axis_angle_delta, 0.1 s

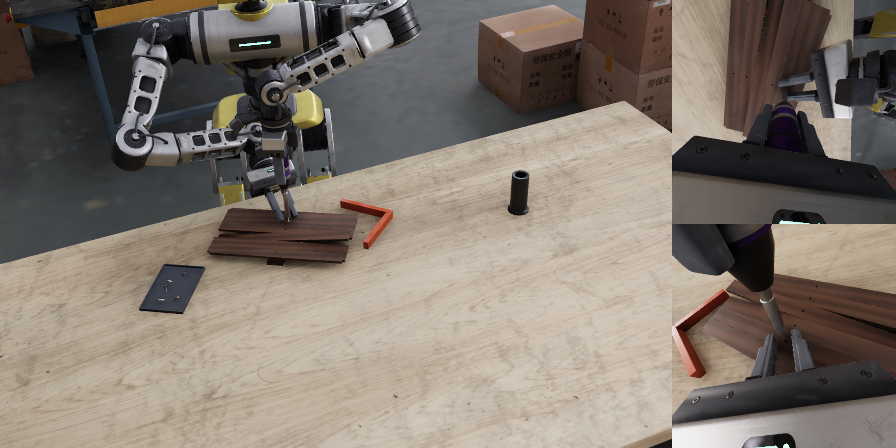R 373 33 35, 78 29 -55, 34 -94 0, 22. L 381 35 153, 0 0 -100, -98 21 0, 33. Base. Camera 1942 86 1139, -81 3 -59, 9 99 -7

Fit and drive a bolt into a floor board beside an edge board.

right position: 0.0 -0.1 -0.2; rotation: -0.55 0.83 -0.11 0.3
left position: 0.0 0.0 -0.2; gripper: 1.5
base: 0.0 0.0 0.0
